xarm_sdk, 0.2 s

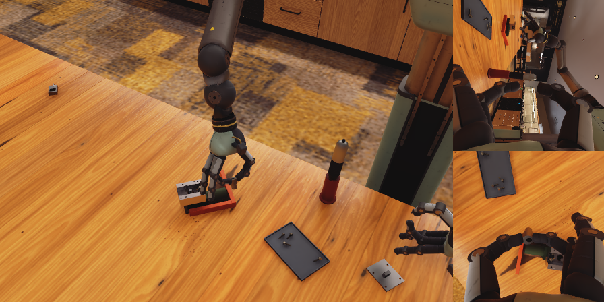R 507 -355 890, 24 33 -91, 88 -47 6, 12, tips 0 -17 129, 23 77 145, 0 13 130, -23 78 145. L 410 52 930, 0 -100 0, 1 0 100, 25, tips 0 22 129, 23 -102 129, 0 -21 131, -23 -99 132. Base. Camera 1122 19 1679, -61 -39 -69, -54 84 0
right.set_servo_cartesian([506.8, -355.0, 889.5, 176.1, -24.0, 63.8])
right.set_gripper_position(78)
right.move_thumb(0.0, -16.6, 128.6)
right.move_index(23.0, 77.4, 145.0)
right.move_middle(0.0, 12.6, 130.3)
right.move_ring(-23.0, 77.8, 145.2)
left.set_servo_cartesian([409.6, 51.9, 929.6, 89.8, 0.5, 0.2])
left.set_gripper_position(170)
left.move_thumb(0.0, 22.3, 128.9)
left.move_index(23.0, -102.5, 129.4)
left.move_middle(0.0, -20.7, 130.8)
left.move_ring(-23.0, -99.2, 132.2)
base.move(0.0, 0.0, 0.0)

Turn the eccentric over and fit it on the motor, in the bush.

right.set_servo_cartesian([517.8, -399.0, 881.9, 177.1, -14.8, 57.9])
right.set_gripper_position(0)
right.move_thumb(0.0, -6.3, 122.7)
right.move_index(23.0, 78.3, 144.9)
right.move_middle(0.0, -4.0, 121.0)
right.move_ring(-23.0, 77.4, 145.2)
left.set_servo_cartesian([409.5, 52.2, 929.6, 89.8, 0.5, 0.2])
left.set_gripper_position(168)
left.move_thumb(0.0, 21.9, 128.8)
left.move_index(23.0, -102.4, 129.5)
left.move_middle(0.0, -20.6, 130.9)
left.move_ring(-23.0, -102.5, 128.7)
base.move(0.0, 0.1, 0.0)
